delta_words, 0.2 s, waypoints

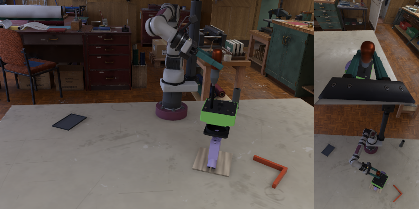R 215 264 951, 88 47 -10, -10 -1 -99, 34. Camera 674, 1 40 92, 100 -3 0

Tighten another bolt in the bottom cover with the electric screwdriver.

R right 1 up 30 tipaway 0 close 34
